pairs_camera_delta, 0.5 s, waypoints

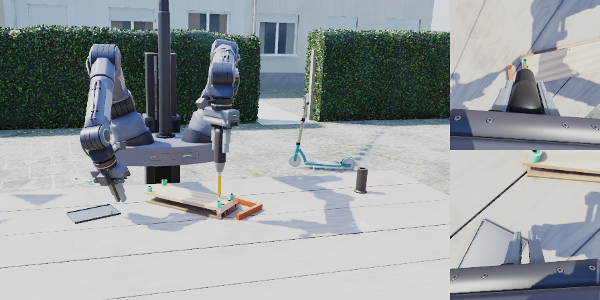R -337 154 1413, 23 85 47, 92 -3 -40, 10. L -13 -8 1348, -3 97 23, -69 -19 70, 36. Base. Camera 538, 2 -97 -23

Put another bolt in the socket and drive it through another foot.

R: position x=-31 y=+21 z=-17 rotation rx=-15.9 ry=-11.2 rz=+10.8 grip=+1 | L: position x=+0 y=-2 z=+0 rotation rx=+0.0 ry=+0.0 rz=-0.1 grip=-16 | base forward=+0 left=+0 turn_left=+0.0
